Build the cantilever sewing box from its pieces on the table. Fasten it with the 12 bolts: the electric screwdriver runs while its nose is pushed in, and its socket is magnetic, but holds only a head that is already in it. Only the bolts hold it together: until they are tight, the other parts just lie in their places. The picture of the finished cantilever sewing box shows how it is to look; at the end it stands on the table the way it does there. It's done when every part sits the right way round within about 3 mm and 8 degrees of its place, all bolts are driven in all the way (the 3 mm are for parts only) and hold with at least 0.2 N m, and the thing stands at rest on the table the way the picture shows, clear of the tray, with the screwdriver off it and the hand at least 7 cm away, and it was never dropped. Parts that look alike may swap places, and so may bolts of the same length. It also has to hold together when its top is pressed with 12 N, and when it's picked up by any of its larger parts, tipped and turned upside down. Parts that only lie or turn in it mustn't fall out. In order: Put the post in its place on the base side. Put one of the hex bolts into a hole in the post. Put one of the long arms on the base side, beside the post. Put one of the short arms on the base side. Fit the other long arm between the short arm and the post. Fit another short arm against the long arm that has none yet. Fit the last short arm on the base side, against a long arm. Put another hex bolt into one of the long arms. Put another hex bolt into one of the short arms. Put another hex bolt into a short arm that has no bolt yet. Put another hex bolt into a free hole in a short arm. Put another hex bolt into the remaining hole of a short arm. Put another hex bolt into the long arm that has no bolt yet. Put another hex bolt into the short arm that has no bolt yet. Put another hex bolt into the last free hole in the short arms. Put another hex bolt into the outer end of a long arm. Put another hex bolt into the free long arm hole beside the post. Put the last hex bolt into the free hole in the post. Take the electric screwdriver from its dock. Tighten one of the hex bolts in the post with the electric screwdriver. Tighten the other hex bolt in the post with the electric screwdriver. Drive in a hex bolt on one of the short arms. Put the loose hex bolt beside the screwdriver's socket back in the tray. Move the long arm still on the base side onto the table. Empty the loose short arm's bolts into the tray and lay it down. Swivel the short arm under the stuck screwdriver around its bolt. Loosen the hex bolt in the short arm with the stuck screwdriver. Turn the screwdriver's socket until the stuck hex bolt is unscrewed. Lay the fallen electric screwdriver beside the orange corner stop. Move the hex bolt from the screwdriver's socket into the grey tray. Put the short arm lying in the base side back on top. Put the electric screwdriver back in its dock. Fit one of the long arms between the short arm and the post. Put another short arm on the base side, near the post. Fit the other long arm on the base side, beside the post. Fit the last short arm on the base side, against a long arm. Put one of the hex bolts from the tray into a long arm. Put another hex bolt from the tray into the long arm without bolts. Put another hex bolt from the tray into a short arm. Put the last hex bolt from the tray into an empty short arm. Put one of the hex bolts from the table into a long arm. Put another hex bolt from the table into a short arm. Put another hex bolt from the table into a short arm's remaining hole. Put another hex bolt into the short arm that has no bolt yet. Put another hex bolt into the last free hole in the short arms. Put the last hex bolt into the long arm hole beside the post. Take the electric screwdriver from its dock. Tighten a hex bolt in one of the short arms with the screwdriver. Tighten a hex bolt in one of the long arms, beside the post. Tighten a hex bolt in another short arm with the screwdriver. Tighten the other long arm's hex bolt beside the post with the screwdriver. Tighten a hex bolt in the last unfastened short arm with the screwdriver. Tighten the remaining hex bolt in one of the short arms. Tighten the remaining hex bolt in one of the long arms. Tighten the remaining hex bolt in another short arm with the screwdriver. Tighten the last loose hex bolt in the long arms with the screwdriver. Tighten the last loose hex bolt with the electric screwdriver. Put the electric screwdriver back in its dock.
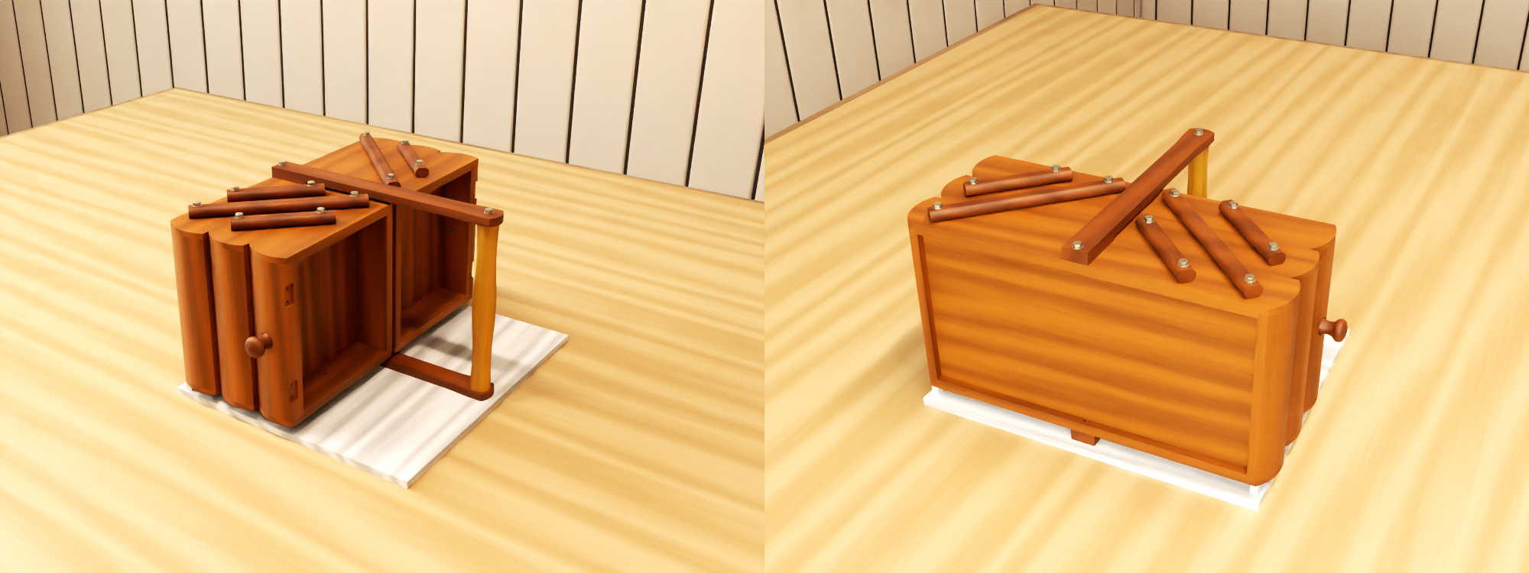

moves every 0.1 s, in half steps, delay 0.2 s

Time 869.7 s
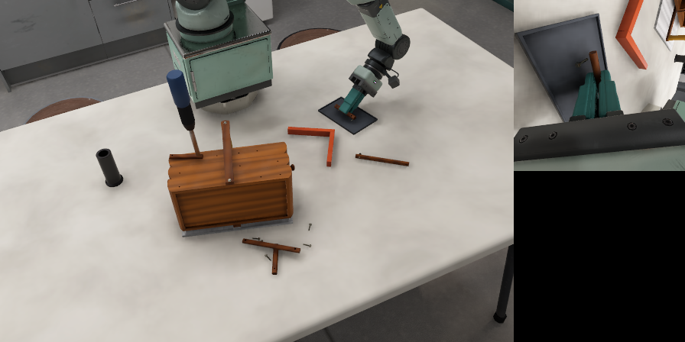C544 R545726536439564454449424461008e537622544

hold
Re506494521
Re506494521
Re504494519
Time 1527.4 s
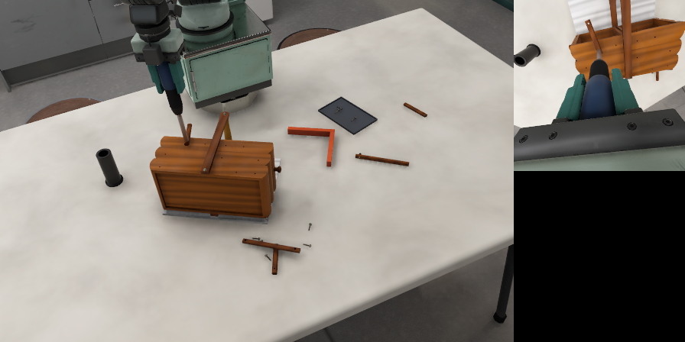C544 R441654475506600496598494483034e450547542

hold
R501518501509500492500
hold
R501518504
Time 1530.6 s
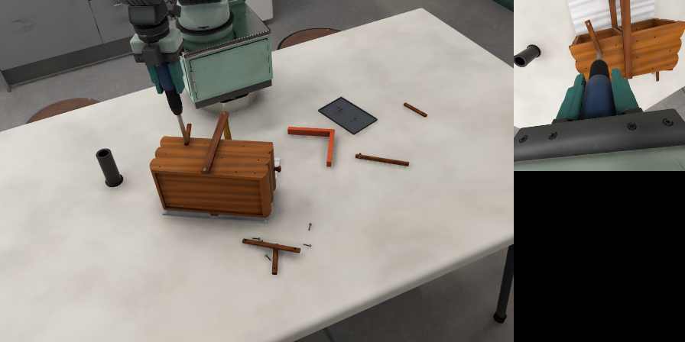C544 R441654475506600497598493483034e450547542

hold
hold
hold
hold
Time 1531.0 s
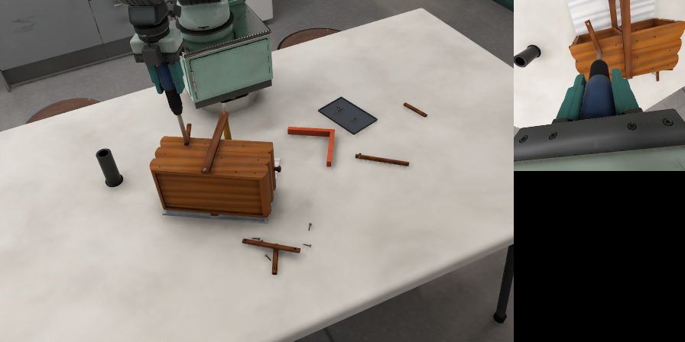C544 R441654475506600497598493483034e450547542

hold
hold
hold
hold
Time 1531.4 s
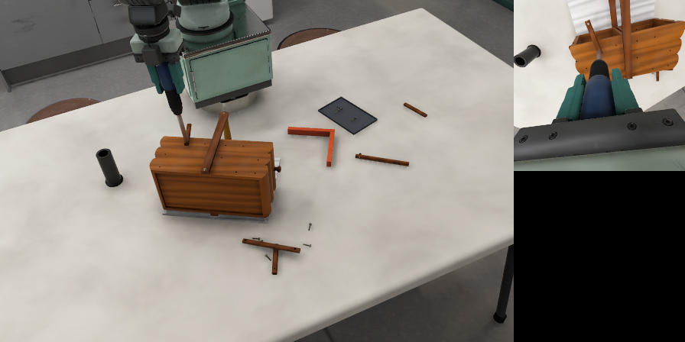C544 R441654475506600497598493483034e450547542

hold
R501518504509500492500
hold
hold
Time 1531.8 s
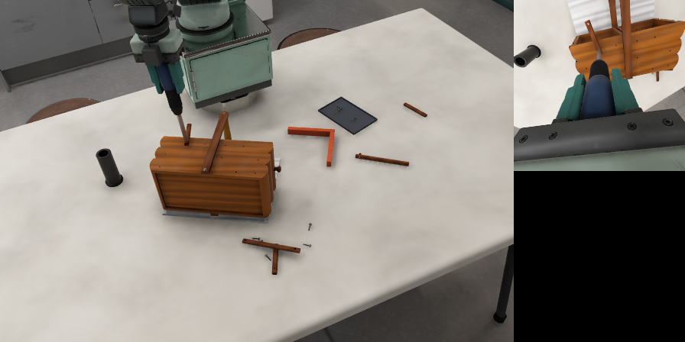C544 R441654475506600497598493483034e450547542

hold
hold
hold
hold
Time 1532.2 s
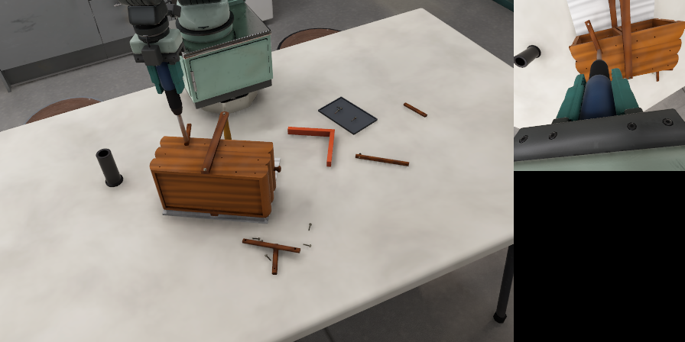C544 R441654475506600497598493482034e450547542

hold
R501518501
hold
hold
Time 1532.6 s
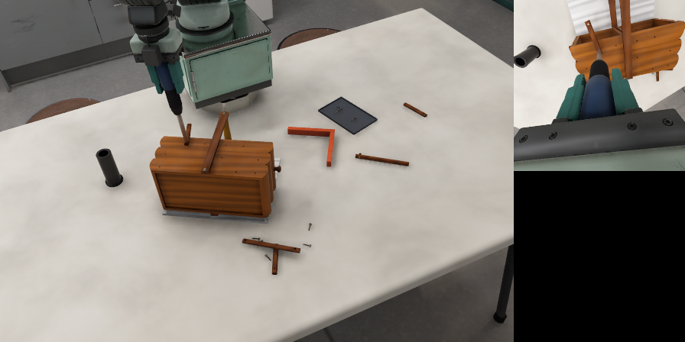C544 R441654475506600497598493483034e450548542

hold
hold
R501518504509500492500
hold
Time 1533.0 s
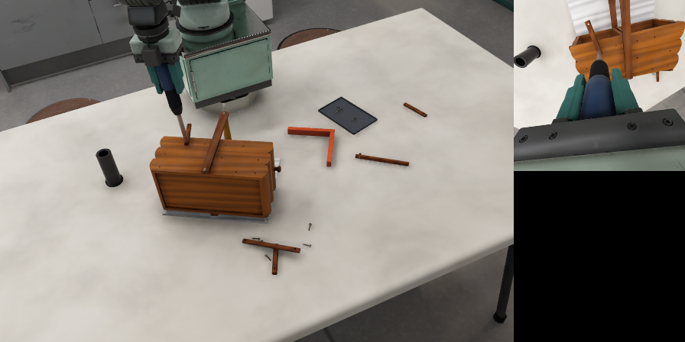C544 R441654475506600497598493482034e450548542

hold
hold
hold
hold
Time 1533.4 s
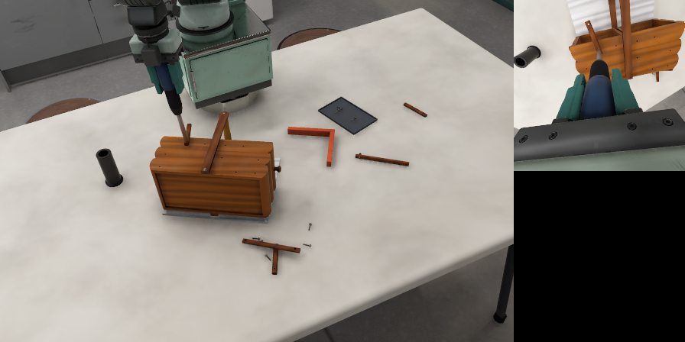C544 R441654475507600497598493482034e450548541

hold
hold
hold
R503518503
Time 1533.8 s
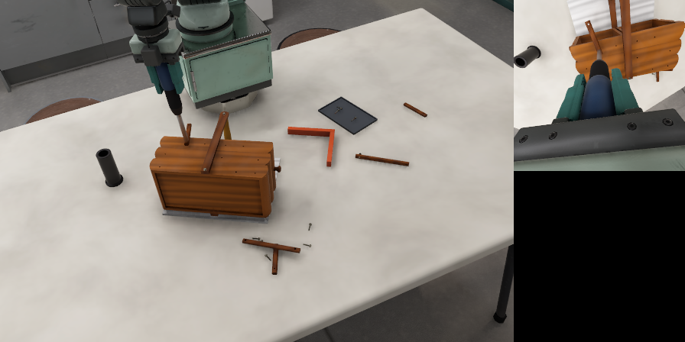C544 R441654475507600497598493482034e450548541

hold
hold
hold
hold
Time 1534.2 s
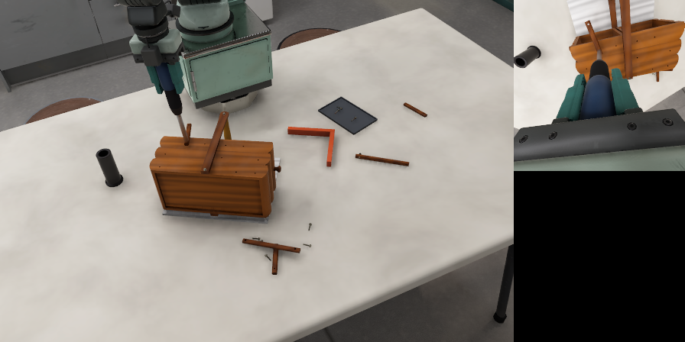C544 R441654475507600498598493482034e450548541

hold
R501518501
hold
hold
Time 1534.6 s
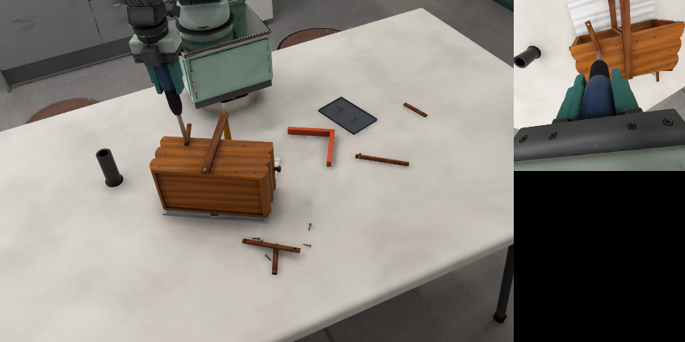C544 R441654475507600498598493482034e450548541

hold
hold
R503518503510500493500
hold
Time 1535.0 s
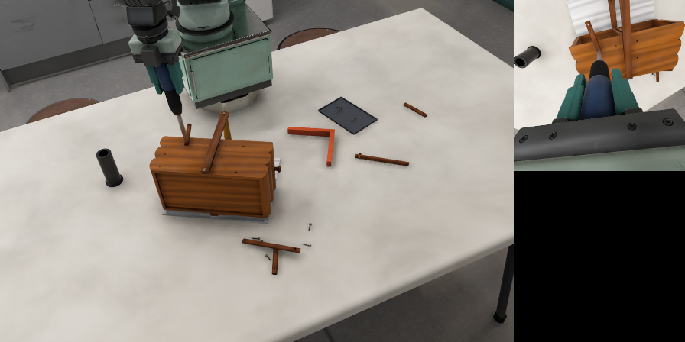C544 R441654475507600498598493482034e450548541

hold
hold
hold
hold
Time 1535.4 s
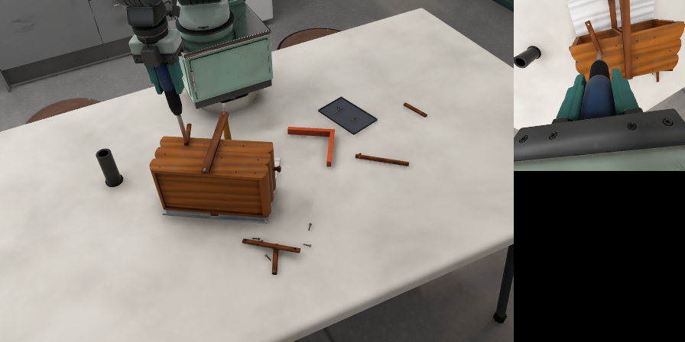C544 R441654475507600498598493482034e450548541

hold
hold
hold
hold
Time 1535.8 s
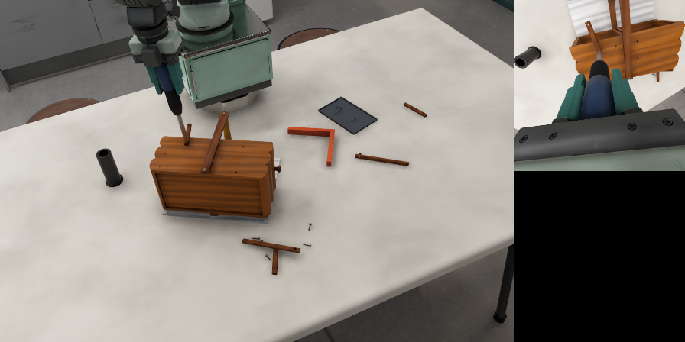C544 R441654475507600498598493482034e450548541

hold
hold
hold
hold
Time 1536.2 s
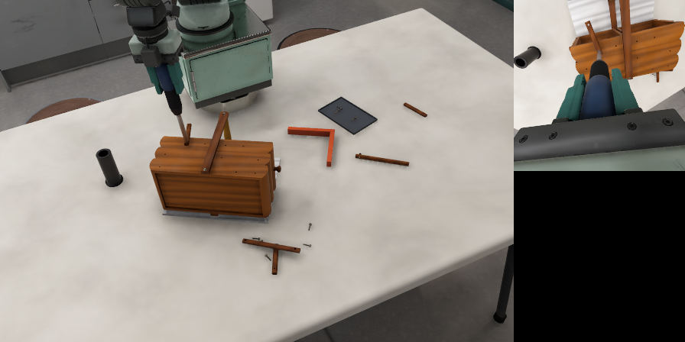C544 R441654475507600498598493482034e450548541

R503518503
hold
hold
hold
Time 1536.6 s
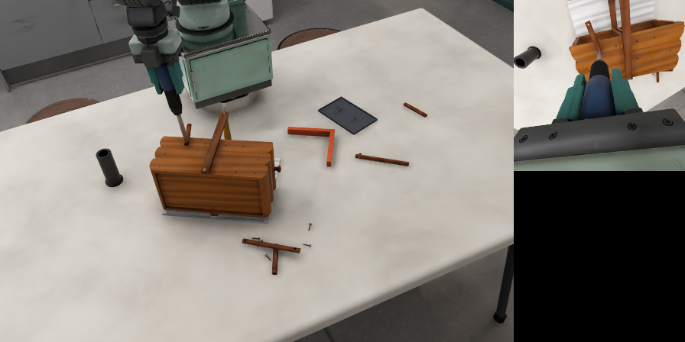C544 R441654475507600498598493482034e450548541

hold
hold
hold
hold
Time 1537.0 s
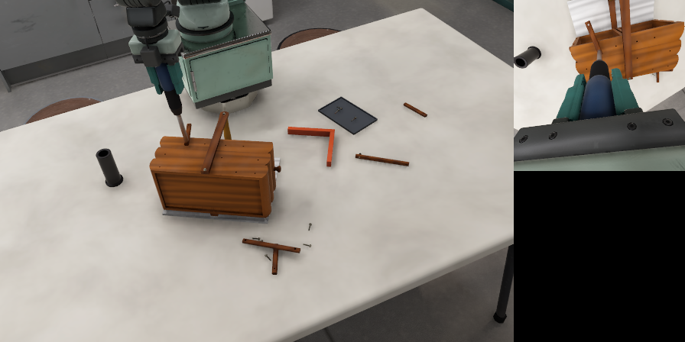C544 R441654475507600498598493482034e450548541

hold
hold
R501518504
R500518503
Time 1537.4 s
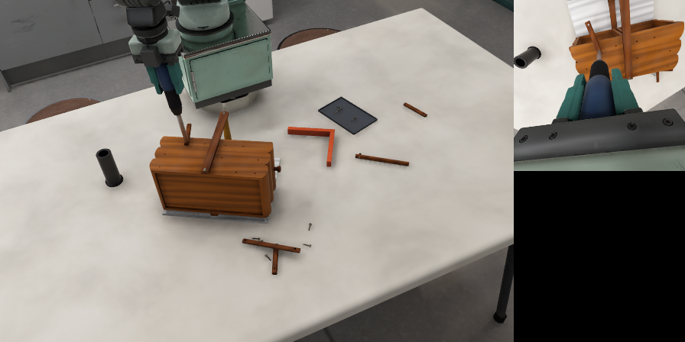C544 R440654475507600498598493482034e450548541

hold
hold
hold
hold
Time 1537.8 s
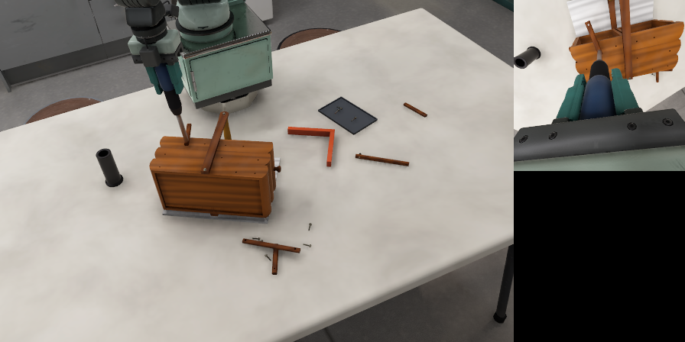C544 R440654475507600499598492482034e450548541

hold
hold
hold
R500518503510500496500
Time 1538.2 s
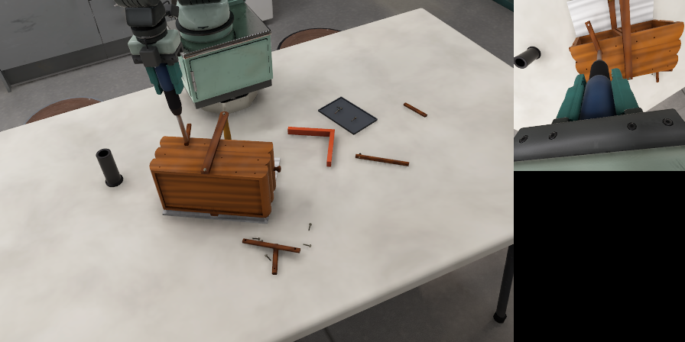C544 R440654475508600499598492482034e449548541

hold
hold
R501518504
hold
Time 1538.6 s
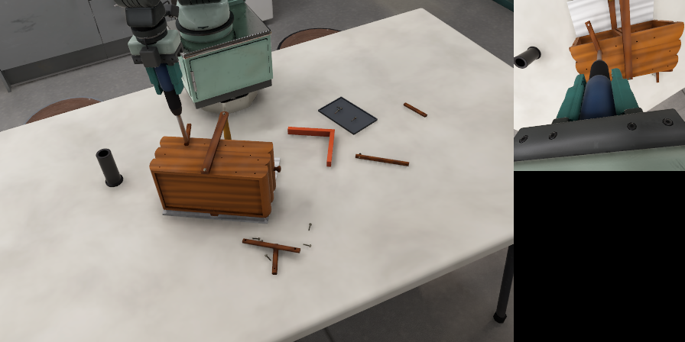C544 R440654475508600499598492482034e449548540

hold
hold
hold
hold
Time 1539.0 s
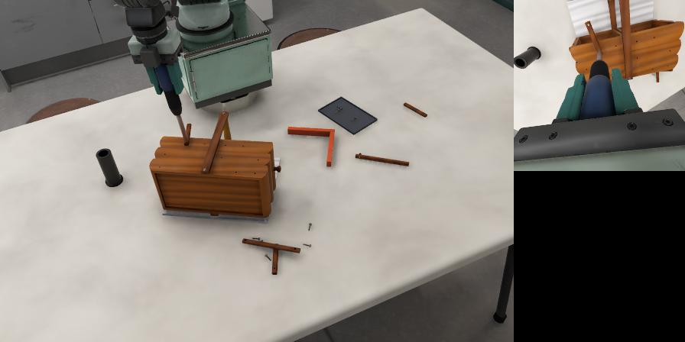C544 R440654475507600499598493482034e450548540

hold
hold
R500518503
hold
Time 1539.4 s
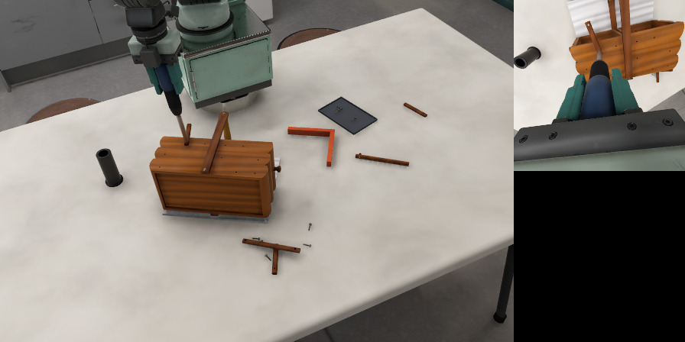C544 R440654475507600499598493482034e450548540

R500518503510498496500
hold
R501518504510500496500
hold
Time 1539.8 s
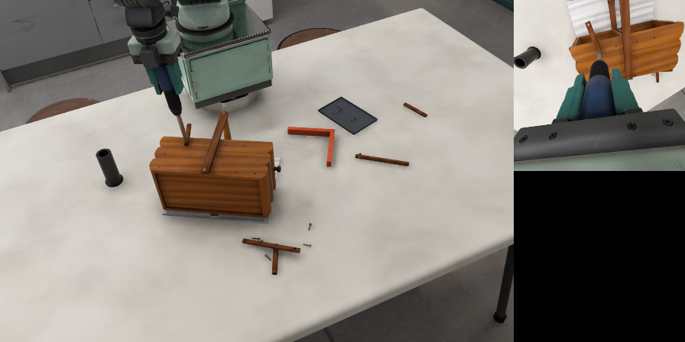C544 R440654474508600499598492483034e449548540

hold
hold
hold
R500518503
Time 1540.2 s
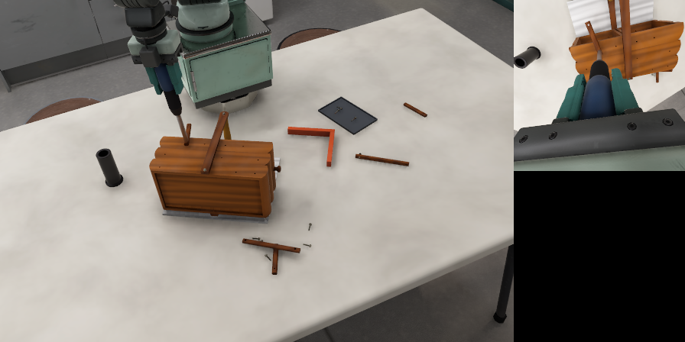C544 R440654474508600499598492482034e449548540

hold
hold
hold
hold
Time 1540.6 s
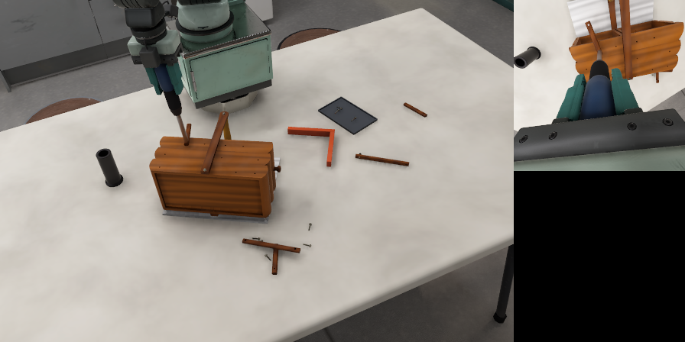C544 R440654474508600500598492483034e449548540

R501518504510500496500
hold
hold
hold
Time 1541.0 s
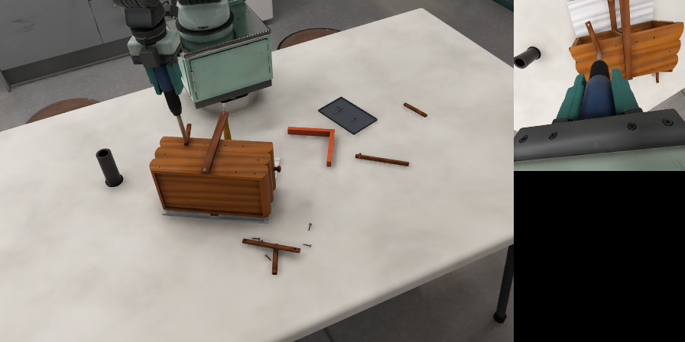C544 R440654474508600499598492482034e449548540

hold
R500518503
R500518503511500498500
hold
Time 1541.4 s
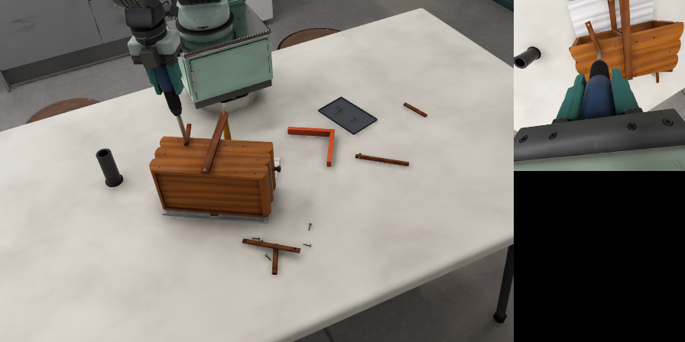C544 R440654474508600500598492483034e449548540

hold
hold
hold
hold
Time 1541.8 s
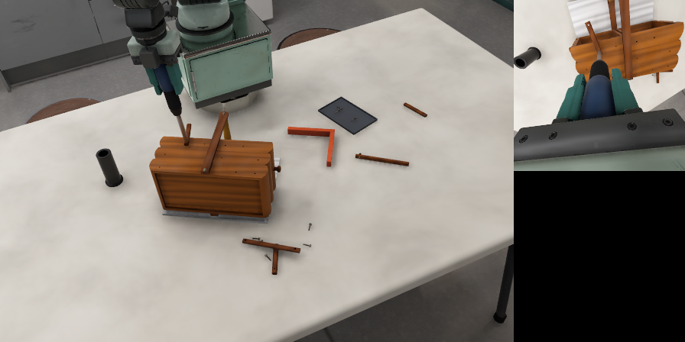C544 R440654474508600500598492482034e449548539

hold
hold
hold
hold
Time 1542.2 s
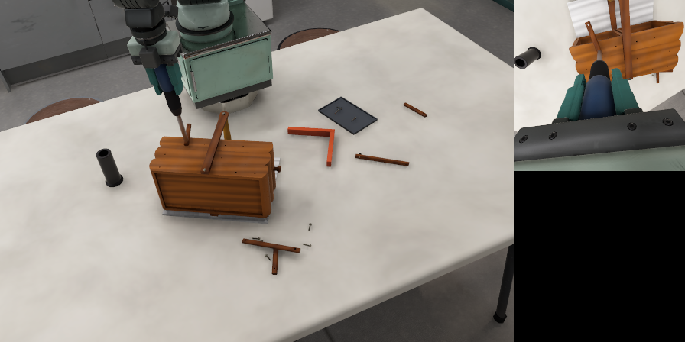C544 R440654474508600500598492482034e449548539

hold
hold
hold
hold
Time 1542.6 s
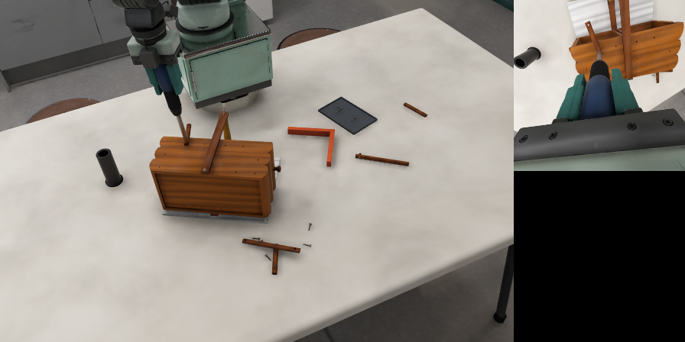C544 R440654474508600500598492482034e449548539

R500518503511500498500
hold
hold
hold
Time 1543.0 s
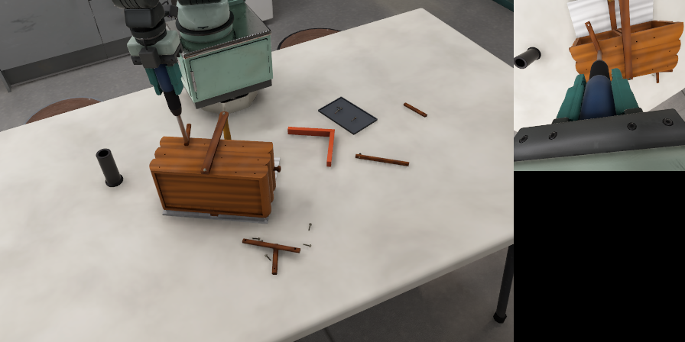C544 R440654474508600500598492482034e449548539

hold
hold
hold
hold
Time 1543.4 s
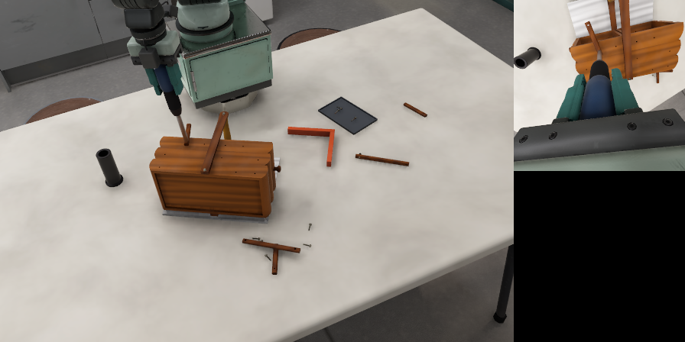C544 R440654474508600500598492482034e449548539

hold
hold
hold
hold
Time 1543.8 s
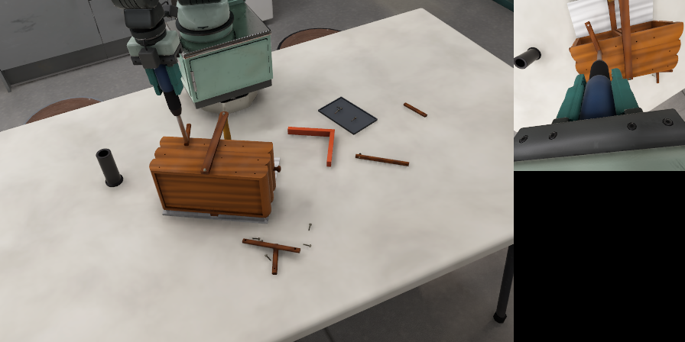C544 R440654474508600500598492482034e449548539

hold
hold
hold
hold
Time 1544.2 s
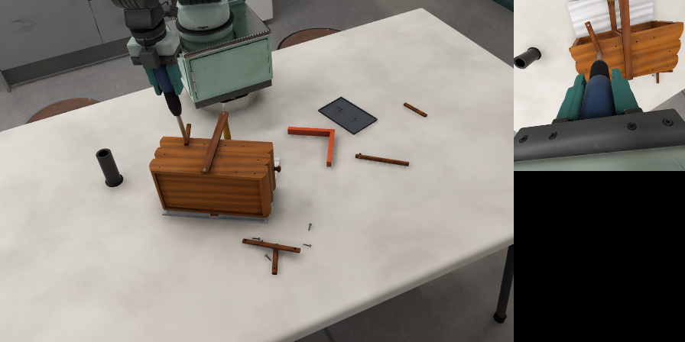C544 R440654474508600501598492482034e449548539

hold
hold
hold
R500518503
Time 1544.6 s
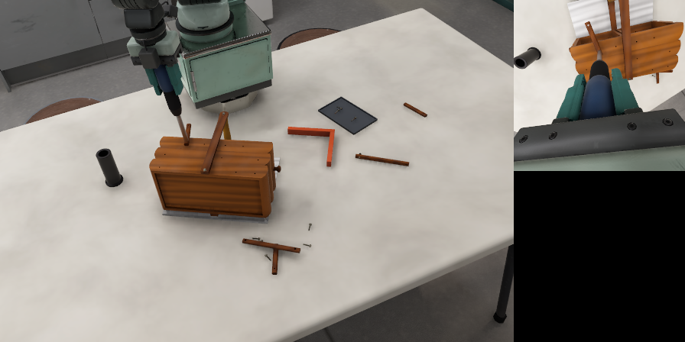C544 R440654474508600501598492482034e449548539

R500516500
hold
hold
R500518503510500499500
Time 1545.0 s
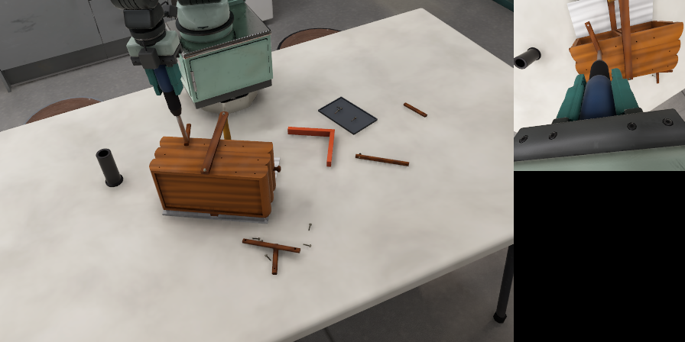C544 R440654474508600501598492482034e449549538

hold
hold
hold
hold
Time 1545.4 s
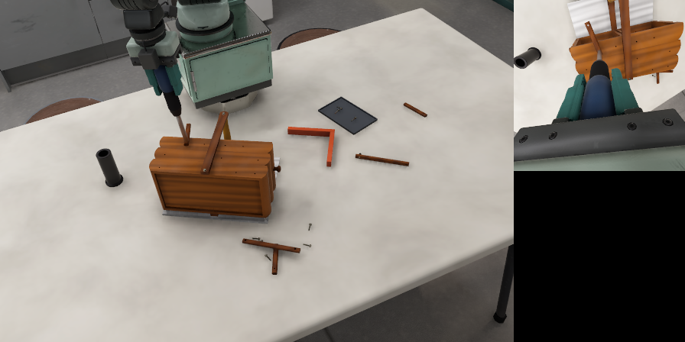C544 R440654473508600501598492482034e449549538

hold
hold
hold
hold
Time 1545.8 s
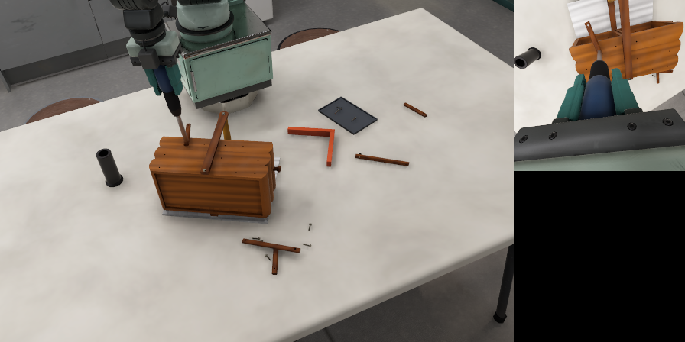C544 R440654473508600501598492482034e449549538

hold
hold
hold
hold
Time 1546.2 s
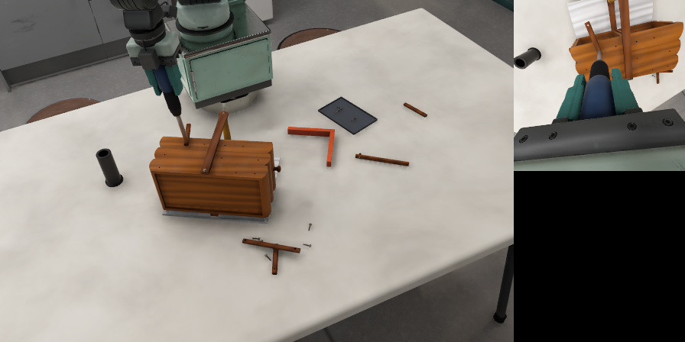C544 R440654473508600502598492482034e449549538

hold
hold
hold
R500518503
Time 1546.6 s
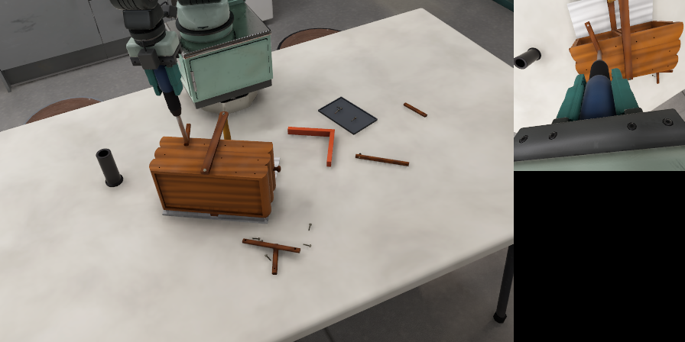C544 R440654473508600502598492482034e449549538

hold
hold
hold
hold
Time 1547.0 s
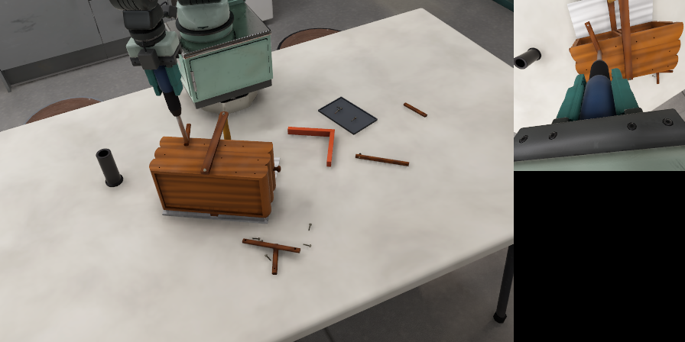C544 R440654473508600502598492482034e449549538

hold
R501518501510498502500
hold
hold
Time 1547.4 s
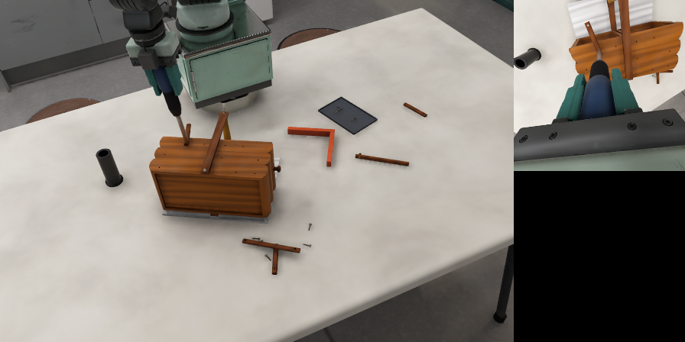C544 R440654473508600502598492482034e450549538

hold
hold
hold
hold
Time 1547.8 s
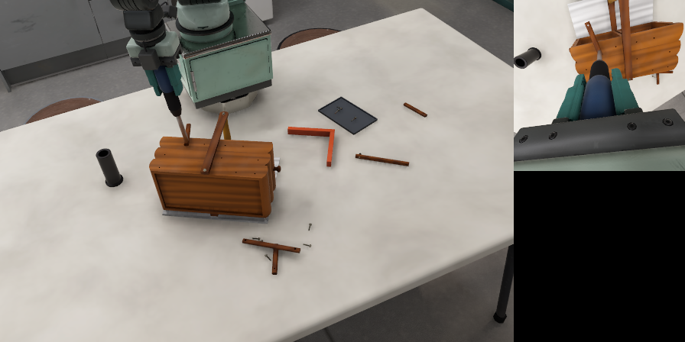C544 R440654473508600502598492483034e449549538

hold
hold
hold
hold
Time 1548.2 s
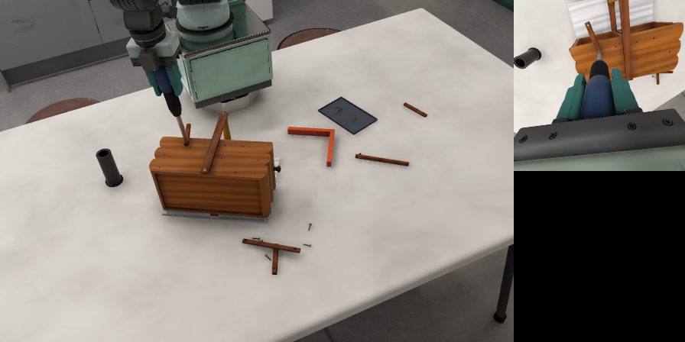C544 R440654473508600502598493483034e450549538

hold
hold
hold
hold
